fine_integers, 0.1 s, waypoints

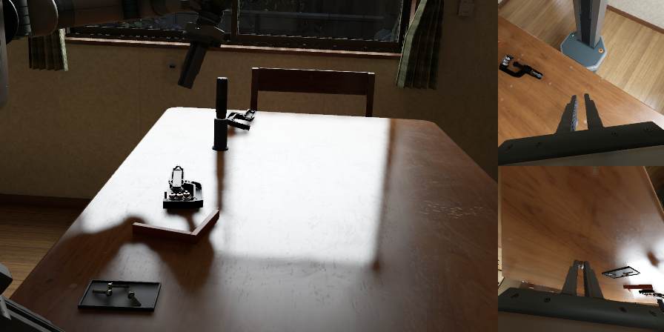R 521 -657 46, 60 40 -70, -56 83 0, 13. L 510 363 189, -30 -26 -92, -67 75 0, 18. Base. Camera 748 -1251 490, -3 95 -31, 100 5 4
52148,-65745,4618,-6847,22589,2921,1268,50971,36298,18873,9802,-25706,1985,1785,0,0,0

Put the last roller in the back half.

52150,-65745,5658,-6848,22591,2913,23,50968,36315,18867,9774,-25630,2043,1785,-1,0,-2
